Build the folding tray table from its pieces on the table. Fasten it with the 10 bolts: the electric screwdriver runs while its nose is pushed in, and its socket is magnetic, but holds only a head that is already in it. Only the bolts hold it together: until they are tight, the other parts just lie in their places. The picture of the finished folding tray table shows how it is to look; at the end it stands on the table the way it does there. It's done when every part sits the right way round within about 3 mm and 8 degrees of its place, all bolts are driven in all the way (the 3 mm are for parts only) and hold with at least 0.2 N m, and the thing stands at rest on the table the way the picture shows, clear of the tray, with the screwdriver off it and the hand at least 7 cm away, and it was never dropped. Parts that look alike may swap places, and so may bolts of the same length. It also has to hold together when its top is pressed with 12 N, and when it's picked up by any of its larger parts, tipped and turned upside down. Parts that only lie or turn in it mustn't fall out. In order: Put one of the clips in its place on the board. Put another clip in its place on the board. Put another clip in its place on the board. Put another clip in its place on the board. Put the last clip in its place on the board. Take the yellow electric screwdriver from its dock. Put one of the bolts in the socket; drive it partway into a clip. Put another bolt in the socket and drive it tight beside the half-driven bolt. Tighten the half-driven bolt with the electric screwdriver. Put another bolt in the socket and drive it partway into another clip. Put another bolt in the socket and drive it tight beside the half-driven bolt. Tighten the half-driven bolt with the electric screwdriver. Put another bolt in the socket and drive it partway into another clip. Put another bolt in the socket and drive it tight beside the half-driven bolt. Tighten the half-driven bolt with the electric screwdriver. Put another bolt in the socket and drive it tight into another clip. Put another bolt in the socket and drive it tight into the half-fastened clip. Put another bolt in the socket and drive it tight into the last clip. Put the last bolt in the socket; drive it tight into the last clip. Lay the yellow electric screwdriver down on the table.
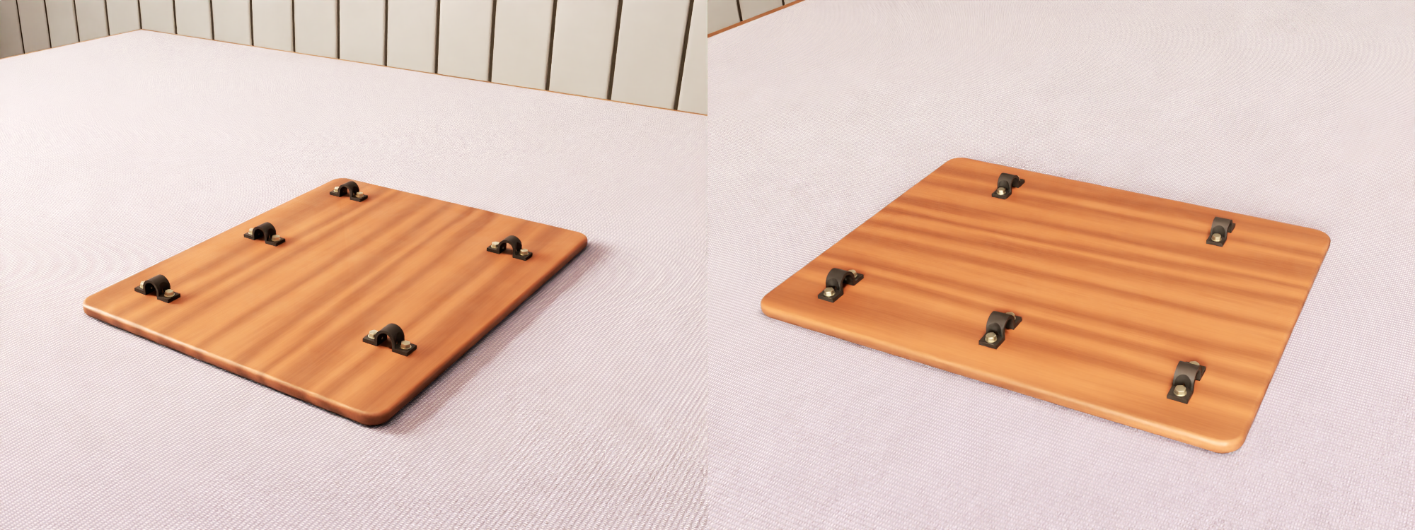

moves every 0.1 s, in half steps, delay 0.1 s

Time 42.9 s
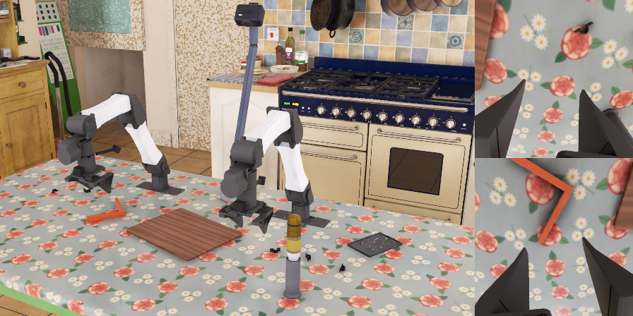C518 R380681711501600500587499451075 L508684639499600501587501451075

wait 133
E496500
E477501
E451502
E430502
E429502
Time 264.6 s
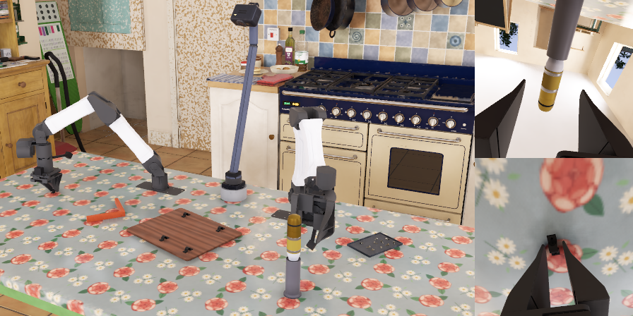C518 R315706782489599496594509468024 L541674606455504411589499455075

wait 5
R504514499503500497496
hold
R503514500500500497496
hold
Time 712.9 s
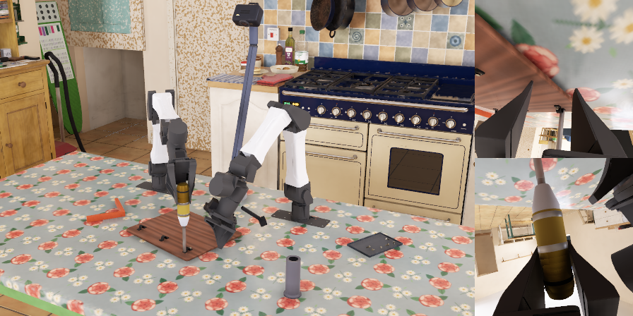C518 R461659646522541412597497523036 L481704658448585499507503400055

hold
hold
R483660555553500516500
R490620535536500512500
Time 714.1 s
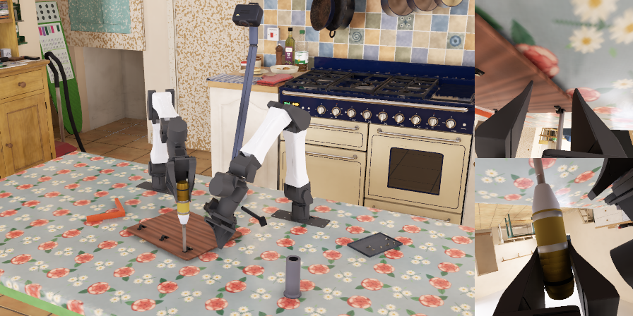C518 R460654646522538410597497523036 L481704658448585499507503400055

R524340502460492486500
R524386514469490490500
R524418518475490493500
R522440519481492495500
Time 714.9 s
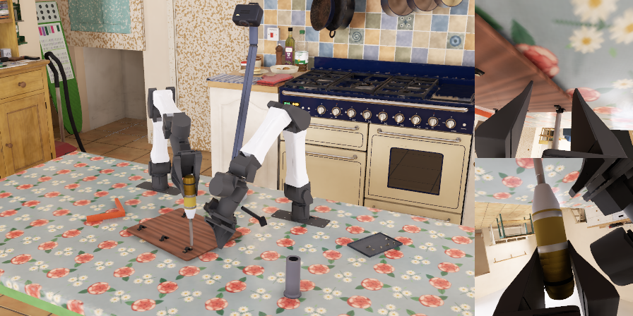C518 R465653650528538412596497529036 L481704658448585499507503400055

R509408495472496491500
hold
hold
hold
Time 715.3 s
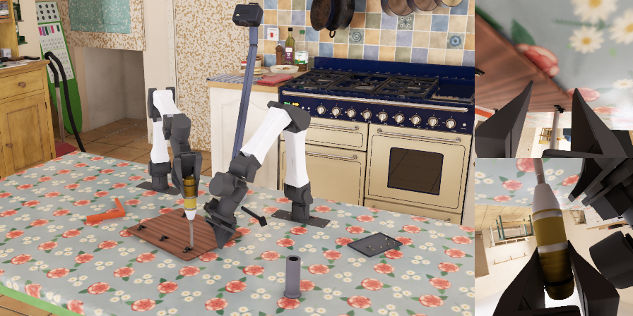C518 R465654650528539412596497529036 L481704658448585499507503400055

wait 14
R505402493
R501404490470498492500
R501404490470498492500
R499404489
R496404489
R493404488470500492500
hold
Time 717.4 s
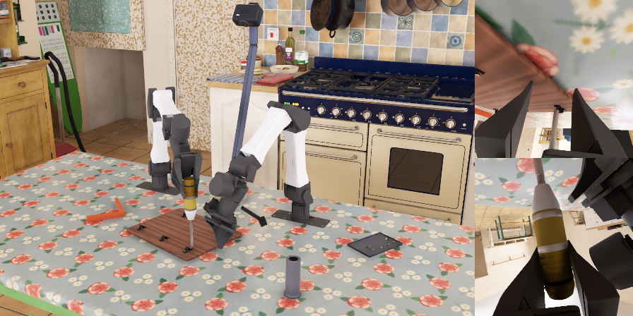C518 R464654650528539413595496529036 L481704658448585499507503400055

hold
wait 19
R499408487
R499412487471500493500
R501414486472498495500
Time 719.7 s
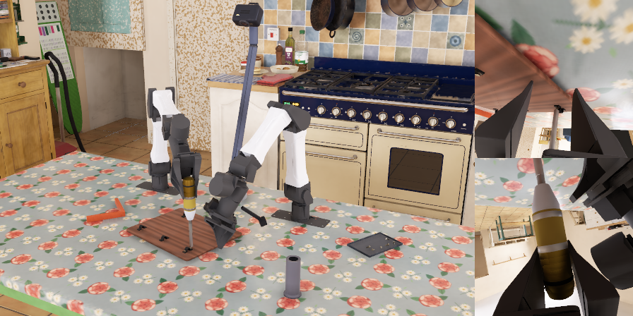C518 R464655650528539413596496529036 L481704658448585499507503400055

R503420485475498496500
R504428482476500495500
R503434480
R504436479477500492500
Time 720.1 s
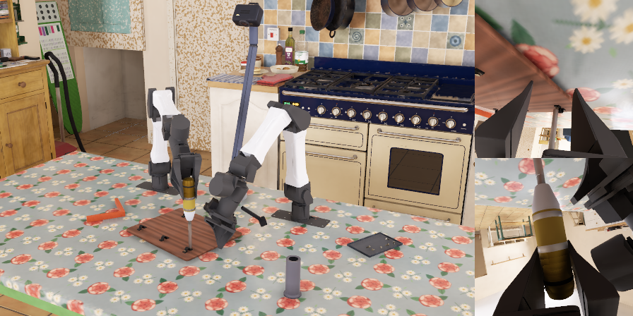C518 R464655650528540413595498530036 L482704658448585499507503400055

R504440479478500494500
R506442478
R502446476
R508448477480500493500
R508452477481500495500
R505454476
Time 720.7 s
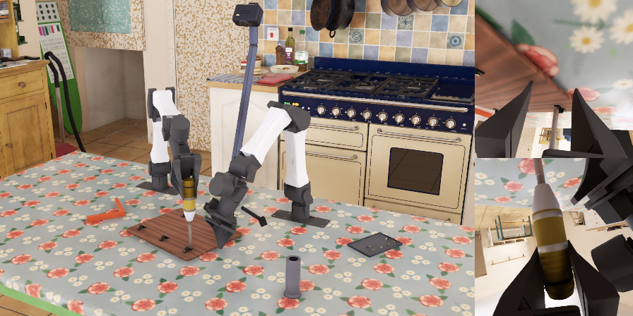C518 R464656650528540413595498530036 L481704658448585499507503400055

R504456475
hold
R505456476
hold
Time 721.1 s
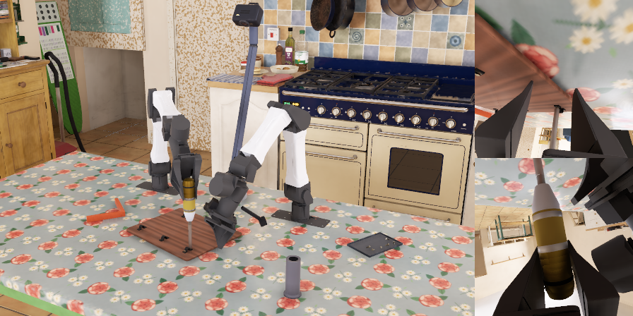C518 R464656650528540413595498530036 L481704658448585499507503400055

hold
hold
hold
hold
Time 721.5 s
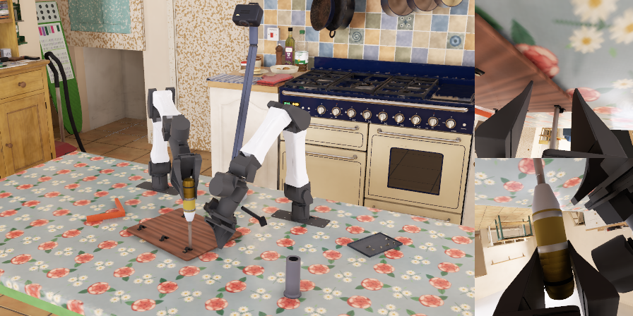C518 R464656650528540413595498530036 L481704658448585499507503400055

hold
hold
hold
hold
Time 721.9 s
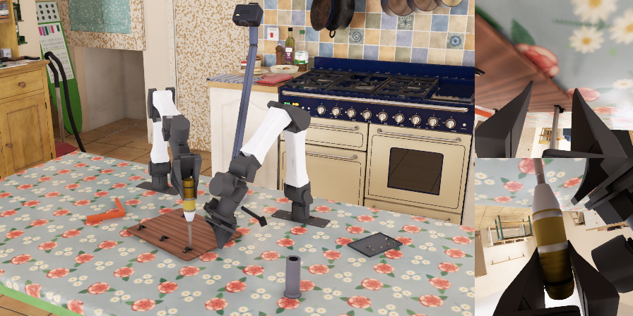C518 R464656650528540413595498530036 L481704658448585499507503400055

hold
hold
hold
hold
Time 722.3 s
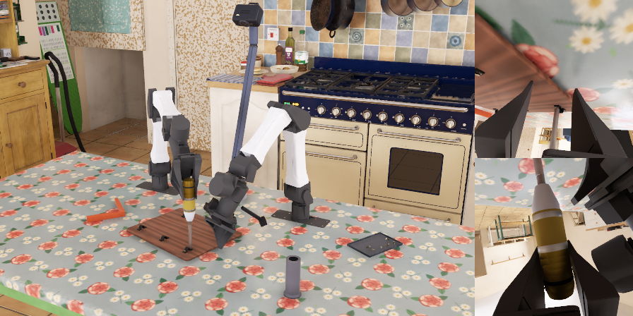C518 R464656650528540413595498530036 L481704658448585499507503400055

hold
hold
hold
hold
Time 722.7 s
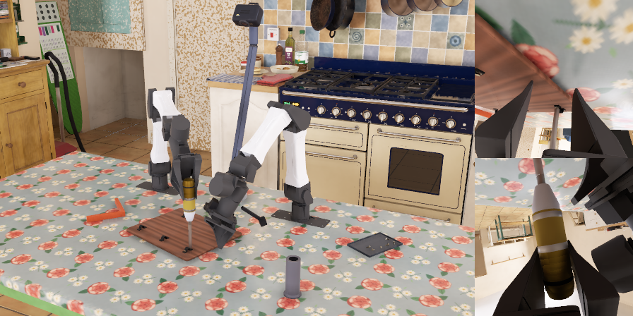C518 R464656650528540413595498530036 L481704658448585499507503400055

hold
hold
hold
R506460478484500495500
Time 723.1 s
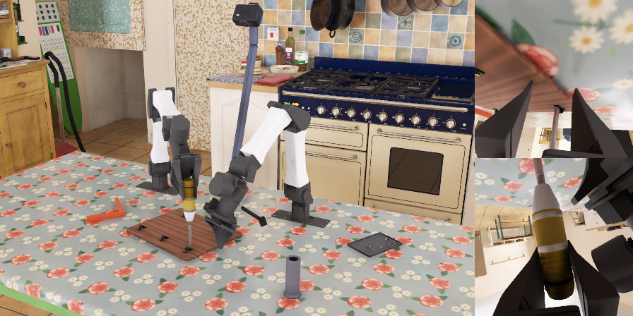C518 R464656650528540413595498530036 L481704658448585499507503400055

R503478489491500496500
R497504499500500500500
R495546512514500504500
R488590523528500509500
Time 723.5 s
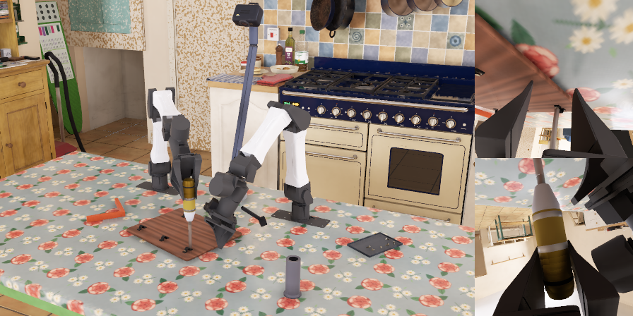C518 R464656650528540413595498530036 L481704658448585499507503400055

R483630539542500513500
R477664552554500518500
R474678560557502520500
R472684569560502521500
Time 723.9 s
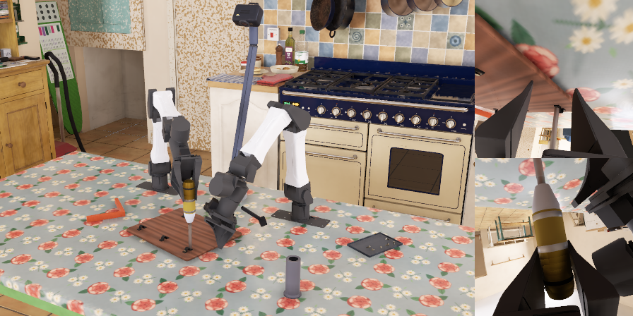C518 R464658650529542414595497530036 L481704658448585499507503400055

R472686569563502522500
hold
R469686568
hold
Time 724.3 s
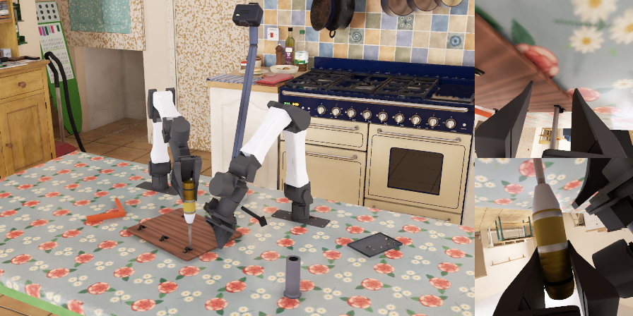C518 R465659650529542414595497530036 L481704658448585499507503400055

hold
hold
hold
hold
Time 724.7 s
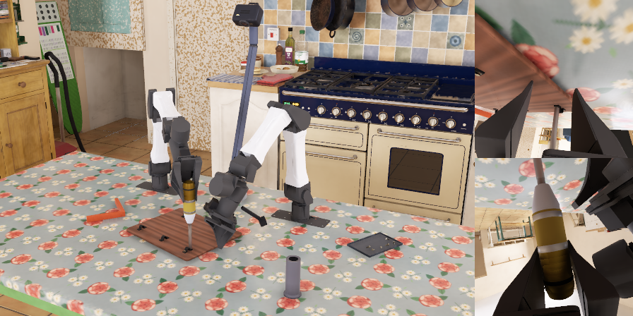C518 R464659650529542414595497530036 L481704658448585499507503400055

R472686569
hold
R469686568
R470686570
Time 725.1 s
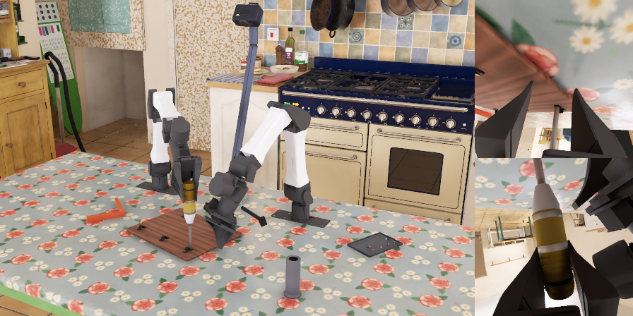C518 R465659650529542414595497530036 L481704658448585499507503400055

hold
hold
hold
hold
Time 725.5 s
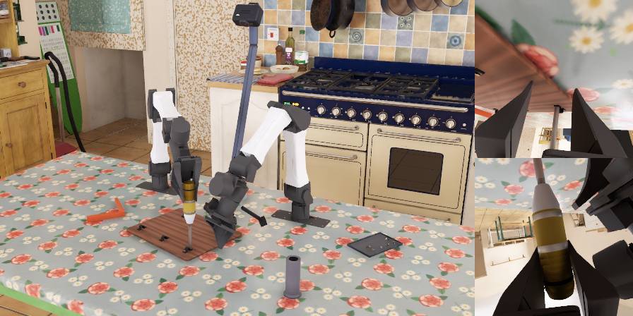C518 R465659650529542414595497530036 L481704658448585499507503400055

R472686569
hold
R470686570
hold
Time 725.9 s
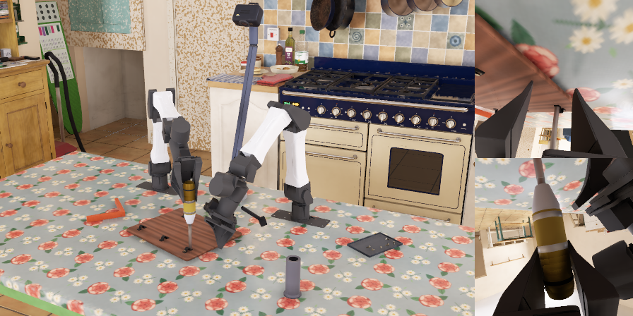C518 R465659650529542414595497530036 L481704658448585499507503400055

hold
R470688570
hold
hold
hold
R470688570
hold
hold
R472690569
hold
hold
R470690570
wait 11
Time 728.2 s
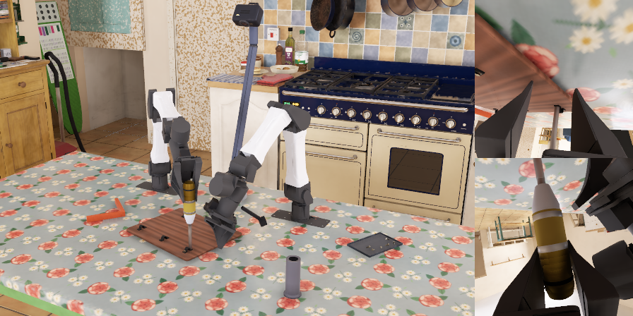C518 R465659650529542414595497530036 L481704658448585499507503400055

hold
hold
hold
hold
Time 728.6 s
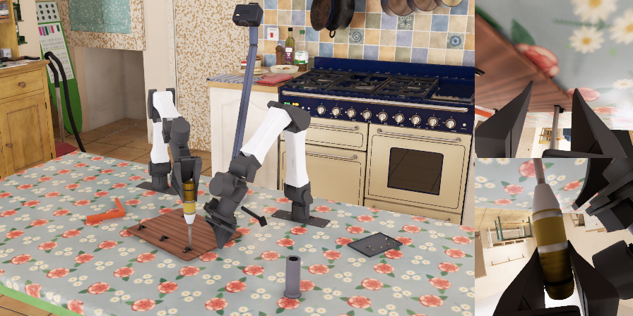C518 R465659650529542414595497530036 L481704658448585499507503400055

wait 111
R474680563557502520500
R478654547547502517500
R484606525531502510500
R494532501506502503500
R503470485486502496500
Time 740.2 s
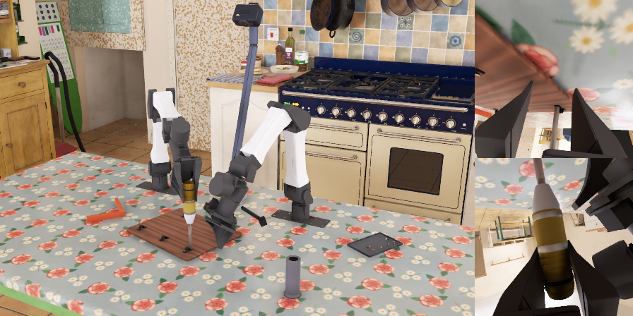C518 R464658650529541413595497530036 L481704658448585499507503400055

R504436479477502492500
R504402475467502491500
R509358474458500487500
R503334473454502484500
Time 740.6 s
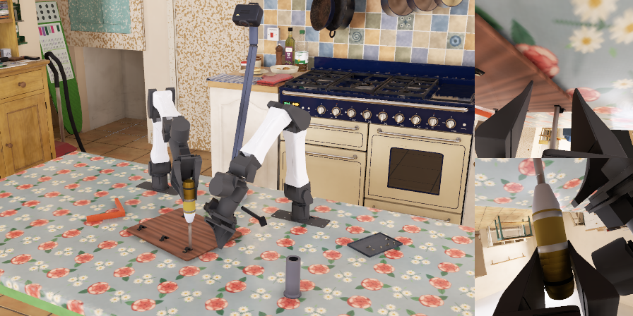C518 R464656650528540413595498530036 L481704658448585499507503400055

R509332474458500487500
R509336479464500488500
R507352484471500489500
R503376501479500491500
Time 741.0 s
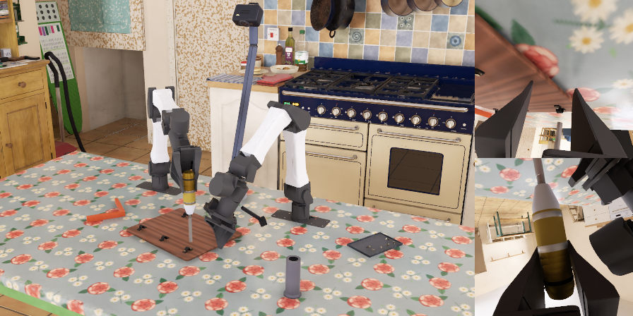C518 R465647649529537412595498530036 L481704658448585499507503400055

R511394531485496490500
R509396557484492488500 L499496498498500501500
R512376574472490483500 L498484497
R512360583463490479500 L499470494497500502500
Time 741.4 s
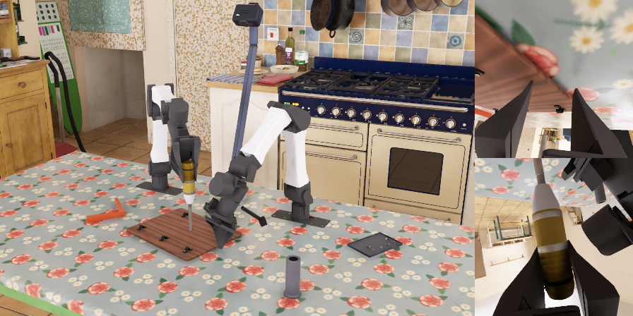C518 R465641658532540414594495533036 L482704658448585499507503400055

R511360585459490477500 L497452495497500504500
R509370585459490477500 L501438490497496504500
R503386583462490478500 L511436482500486500500
R502400577466490480500 L529448470505470497496
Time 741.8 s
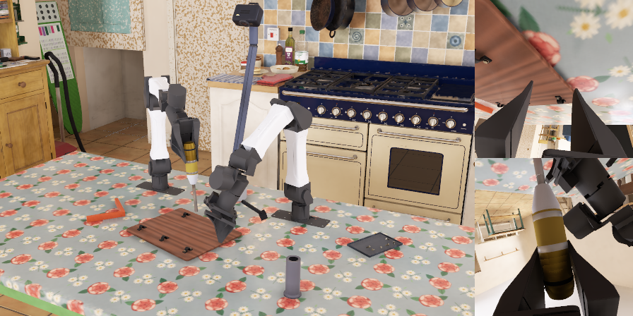C518 R465632673538531413592492537036 L482698658448585498509503400055

R501414564467492482500 L555468455512450493500
R505422545468492484500 L575484446517436493497
R506428527471494484500 L583490444518428492500
R507426512471496484500 L586494445521424493497
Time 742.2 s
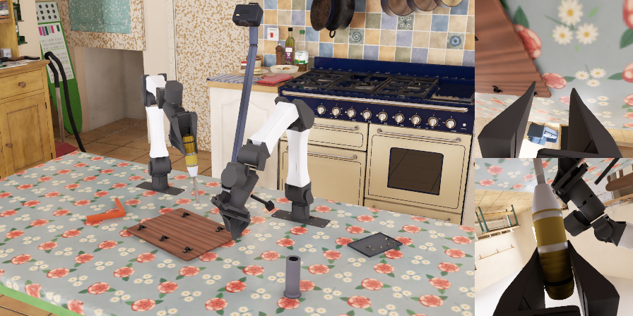C518 R464631684542527413591490541036 L493694649454588490542511410048

L590494447521422493500
L593500452522422494496
L594502463520424495500
L597502468520422495497
